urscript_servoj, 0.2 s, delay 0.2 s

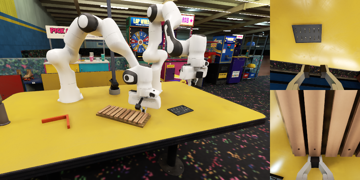R joints 58 39 -9 111 11 30 85, 458 107 28, 0 0 -100, -67 -74 0, 0. L joints -19 -5 13 148 2 37 2, 495 410 190, 0 0 -100, -18 98 0, 22. Camera 1155 -174 401, -91 29 -30, 30 95 1
servoj([1.0187, 0.6885, -0.1494, 1.9417, 0.1940, 0.5179, 1.4754]) # right
rq_move(255) # right
servoj([-0.3350, -0.0885, 0.2242, 2.5859, 0.0360, 0.6477, 0.0378]) # left
rq_move(185) # left

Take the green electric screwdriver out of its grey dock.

servoj([1.0288, 0.6694, -0.1532, 1.9495, 0.1899, 0.5291, 1.4855]) # right
servoj([-0.3316, -0.0747, 0.2285, 2.5923, 0.0324, 0.6276, 0.0483]) # left
rq_move(216) # left
